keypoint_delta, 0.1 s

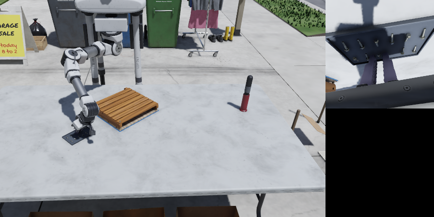R -435 947 1229, -46 82 34, -59 0 -80, 13. Base. Camera 1727, 1 54 84, 100 -2 0

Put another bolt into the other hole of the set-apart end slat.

R500502500 B500500500
